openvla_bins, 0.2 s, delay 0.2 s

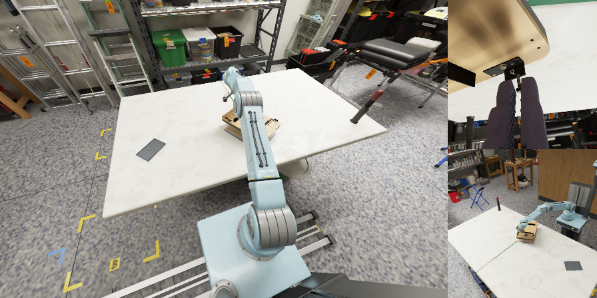R 118 -313 965, 39 38 84, -49 -68 54, 6. Base. Camera 697, 0 -62 -78

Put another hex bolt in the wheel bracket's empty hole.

128 129 131 128 128 128 27 128 128 128
